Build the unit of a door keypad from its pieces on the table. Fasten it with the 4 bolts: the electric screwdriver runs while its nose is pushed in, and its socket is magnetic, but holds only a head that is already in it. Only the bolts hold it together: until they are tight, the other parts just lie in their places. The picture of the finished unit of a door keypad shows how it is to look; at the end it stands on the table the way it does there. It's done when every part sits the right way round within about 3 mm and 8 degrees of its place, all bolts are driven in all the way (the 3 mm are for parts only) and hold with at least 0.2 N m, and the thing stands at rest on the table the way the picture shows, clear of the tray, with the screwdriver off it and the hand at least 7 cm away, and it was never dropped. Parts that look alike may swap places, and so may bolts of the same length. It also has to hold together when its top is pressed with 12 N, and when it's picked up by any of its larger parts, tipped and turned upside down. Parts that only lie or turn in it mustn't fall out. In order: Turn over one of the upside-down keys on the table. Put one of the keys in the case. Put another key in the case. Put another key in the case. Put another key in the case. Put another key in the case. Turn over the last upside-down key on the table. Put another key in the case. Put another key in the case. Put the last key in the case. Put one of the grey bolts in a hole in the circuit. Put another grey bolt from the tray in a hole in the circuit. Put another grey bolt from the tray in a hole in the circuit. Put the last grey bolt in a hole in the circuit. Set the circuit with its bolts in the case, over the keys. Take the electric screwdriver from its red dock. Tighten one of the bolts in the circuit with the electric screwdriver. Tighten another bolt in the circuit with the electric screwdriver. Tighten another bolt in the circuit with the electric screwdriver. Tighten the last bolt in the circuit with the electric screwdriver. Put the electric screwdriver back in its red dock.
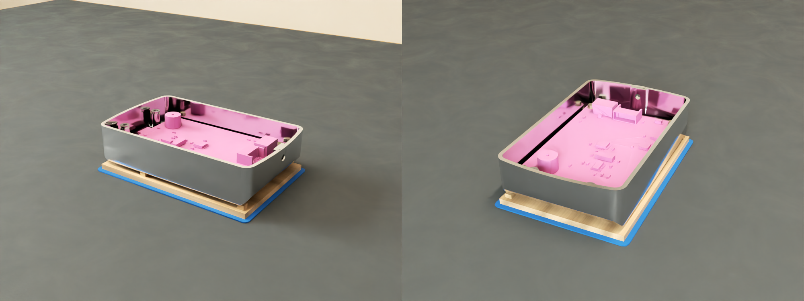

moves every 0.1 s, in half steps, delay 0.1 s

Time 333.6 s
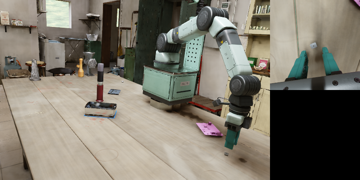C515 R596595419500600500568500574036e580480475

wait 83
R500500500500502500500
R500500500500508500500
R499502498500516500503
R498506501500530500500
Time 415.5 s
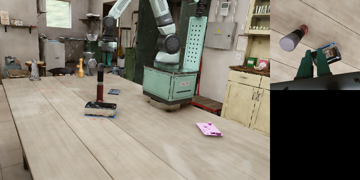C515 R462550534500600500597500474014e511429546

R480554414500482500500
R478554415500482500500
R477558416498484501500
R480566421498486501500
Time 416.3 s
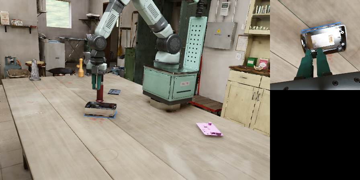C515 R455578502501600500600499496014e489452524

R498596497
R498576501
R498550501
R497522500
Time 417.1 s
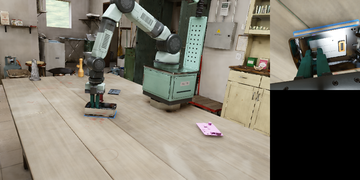C515 R454598501500600500600500496014e481465519

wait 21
R500504503
R500508503
R500512503
R498514501
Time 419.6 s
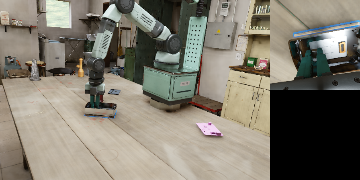C515 R454600502500600500600500496014e481466519

hold
R500502500
hold
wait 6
R500500500500500500514
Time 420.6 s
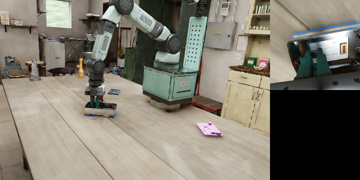C515 R454601502500600500600500496014e480467519

R500500500500500500505
hold
hold
hold
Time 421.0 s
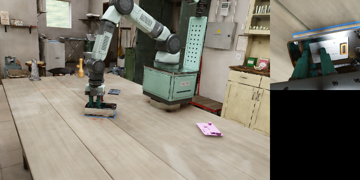C515 R454601502500600500600500496019e480467519

hold
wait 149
R500494500
R499482498
R499462498
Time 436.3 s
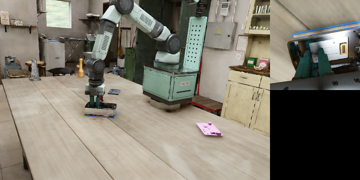C515 R454599502500600500600500496019e481466520

R499436498
R500414500e540434515
R500402503
R507404513502502499500
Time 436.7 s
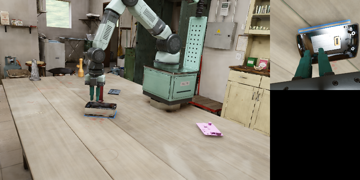C515 R454583502500600499600500497019e488453523

R515406528502508499500
R530424545500516500500
R541450567500524500500
R550476580502528499500
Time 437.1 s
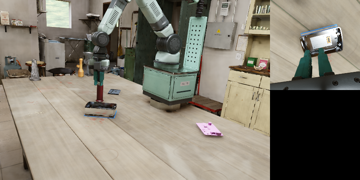C515 R461566513500600500599500483019e499439532

R557492587502528499500
R559498588500530500500
R553500588500532500500
R549500593500538500500
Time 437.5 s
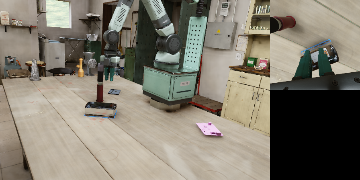C515 R473565532499600500592500461019e505433540

R543498595500540500500
R534498596502544499500
R525498600500550497500
R515500603499556498504
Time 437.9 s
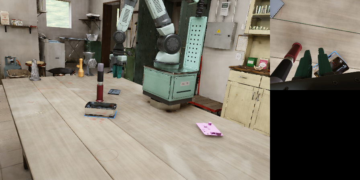C515 R479565550500600500576500435019e508430551

R501502605500560500500
R490504603502560499517
R483502603502558499500
R480502598500550500518
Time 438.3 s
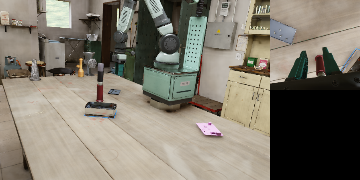C515 R478565572500600499542499409037e506431562

R474502595501546502500
R471504583502538499522
R467508578502534499500
R469520569500532500521
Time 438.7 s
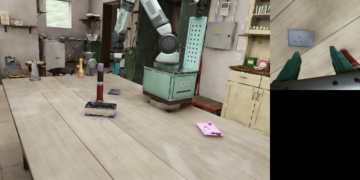C515 R472566591500600500513499401073e502434571

R471540565501530502500
R475562555501524502507
R485584533500514500500
R492596516500508500500
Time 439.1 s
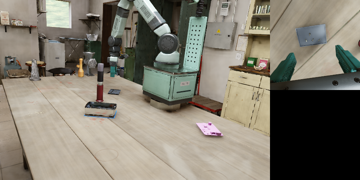C515 R467582602500600499494499400094e491445581

R496592505
R501578502
R501554502
R500528500
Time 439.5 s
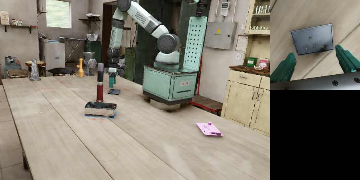C515 R467595603500600500494500400094e483458590

R499512498
hold
hold
hold
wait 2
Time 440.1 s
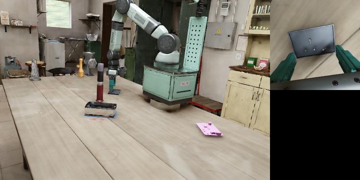C515 R467597603500600500494500400094e483459590

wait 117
R500500500500502500495
R499500498500508500500
R498502497500520500481
R495504494500534500500
R496506491500544500478
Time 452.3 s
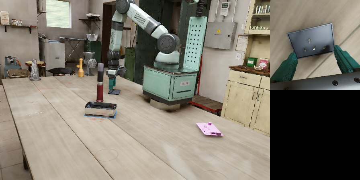C515 R467597602500600500479500402075e482459589

R495508489500550500500
R496510488500554500480
R496512488500556500500
R497510490500554500483
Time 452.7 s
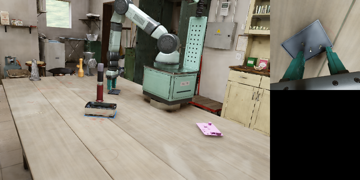C515 R466599600500600500444500417041e479461586

R495510489500550500500
R496508491500540500495
R498504494500528500500
R499502496500516500500
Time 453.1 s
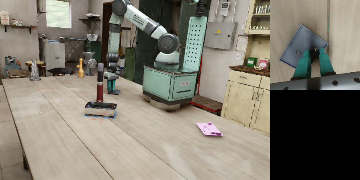C515 R465601598500600500423500436022e478463584

hold
hold
hold
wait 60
R500500500501500502503
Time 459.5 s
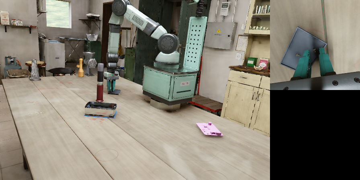C515 R465601598500600500420500440022e477463584

R500500500506500505500
R500500500514500509497
R503498500524500517500e529496561
R500494500536500526492
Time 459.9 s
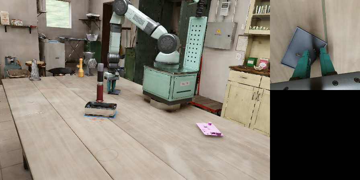C515 R465601598492599510420500440019e481462591

R500492503543500533500
R497494500550500538497
R496494498551500540500
R498494497550500538500
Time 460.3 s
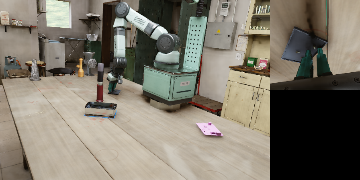C515 R465599598466582546420500440014e478472597

R499494498547500538500e436600452
R500496500543500533500
R501508502528500522500
R500516503515500511503
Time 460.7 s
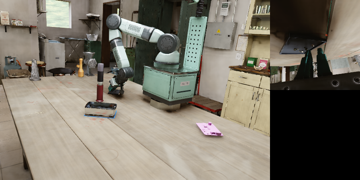C515 R465600598452560564420500440014e467491588

R500514503
R500508500
R500506500500500500495
R500506500
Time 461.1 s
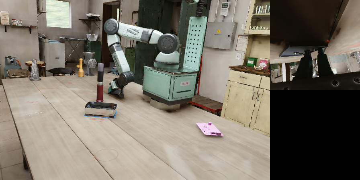C515 R465601598451559565420500440017e466495586

hold
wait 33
R503502500
hold
hold
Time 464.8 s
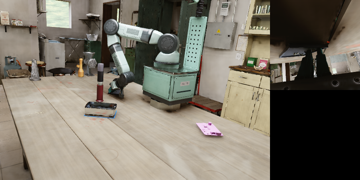C515 R465602598451558565420500440012e466495586

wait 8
R501502502500500500494
hold
hold
hold
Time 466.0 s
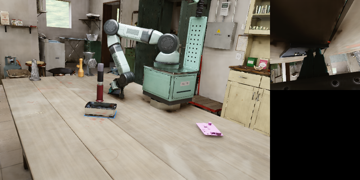C515 R465602598451558565420500440007e466495586

hold
R500502500499500498497
hold
hold
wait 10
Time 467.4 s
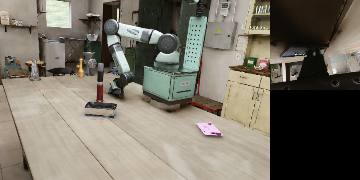C515 R465602598451558565420500440006e466495586

hold
hold
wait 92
R500498500
R500486500
